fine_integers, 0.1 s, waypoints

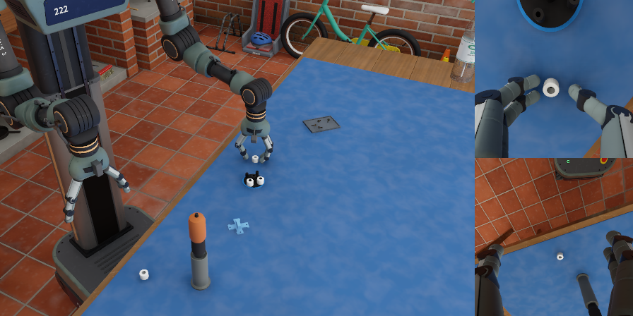R 417 -229 184, 0 0 -100, 0 100 0, 126, tips 0 -75 146, 12 74 147, -12 74 147. L 428 316 20, 0 0 -100, -81 -58 0, 36, tips 0 28 146, 12 -26 146, -12 -26 147. Base. Camera 1191 -583 924, -54 58 -61, 73 69 1
41734,-22890,18394,20,-31403,-17,12610,0,-7489,14558,1152,7365,14673,-1151,7365,14673,42808,31646,1982,-27903,14354,-47,3611,0,2768,14582,1151,-2556,14637,-1152,-2550,14695,0,0,0

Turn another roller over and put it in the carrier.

41729,-22855,18400,20,-31402,-24,12610,0,-7487,14559,1152,7361,14675,-1151,7361,14675,42957,31601,1973,-27886,14407,-164,3627,0,2785,14590,1151,-2586,14642,-1152,-2560,14690,24,-15,7
